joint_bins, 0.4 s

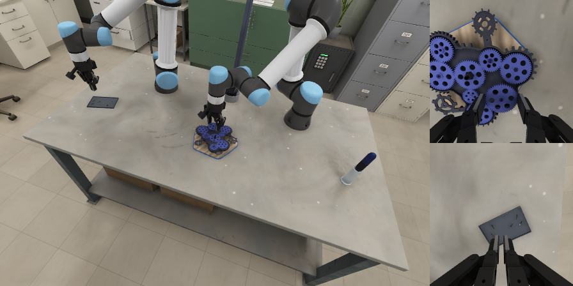R joints -57 -6 129 122 90 -49, 382 -666 135, 0 0 -100, -13 -99 0, 7. L joints 41 14 119 133 90 11, 342 -5 72, 0 0 -100, -50 -87 0, 55. Camera 1088 195 796, -65 -16 -75, -32 95 7

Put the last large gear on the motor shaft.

125 131 125 127 128 129 25 128 128 128 128 128 128 144
